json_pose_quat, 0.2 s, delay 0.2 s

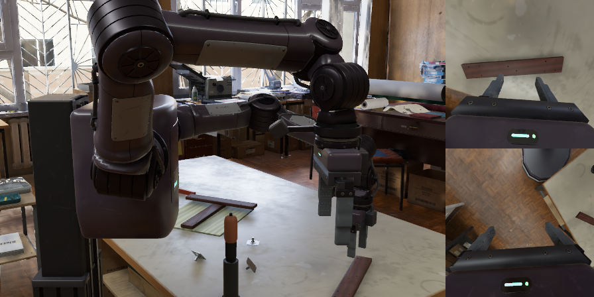R 410 -325 381, 0 0 -100, 0 100 0, 110. L 615 235 91, 0 0 -100, 60 80 0, 68. Base. Camera 237 -1041 651, 0 98 -21, 100 0 0
{"right": {"position": [0.410, -0.325, 0.381], "rotation": [0.000, 0.000, -1.000, -0.001], "gripper": 0.110}, "left": {"position": [0.615, 0.235, 0.091], "rotation": [0.000, 0.319, 0.948, 0.001], "gripper": 0.068}, "base": [0.000, 0.000, 0.000]}

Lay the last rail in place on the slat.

{"left": {"position": [0.613, 0.233, 0.086], "rotation": [-0.001, 0.378, 0.926, 0.001], "gripper": 0.104}}
